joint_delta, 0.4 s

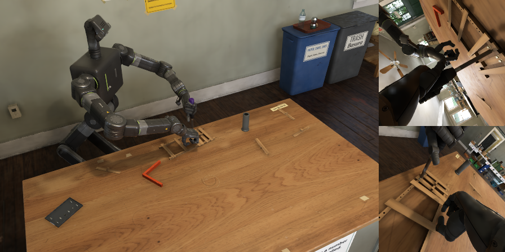R joints 80 38 -97 80 86 -37 -7, 570 -134 800, -1 0 -100, 66 75 0, 3, tips 17 34 106, 18 61 108, 6 43 74, -10 40 66, -21 39 60. L joints 54 33 -65 99 -147 22 123, 594 8 928, 95 -16 -27, 18 98 5, 0, tips 64 -97 79, 21 -33 79, 5 -28 67, -11 -27 63, -29 -45 74. Torso joints 272. Base. Camera 990 -1518 2001, -23 77 -59, 97 26 -5

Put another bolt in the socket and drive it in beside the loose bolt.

R500500500499501500499499t500500500i499500500m500500500r500500500l500500499 L504497497491506495495500t500501501i500500497m500499498r500499498l500500500 B500500500
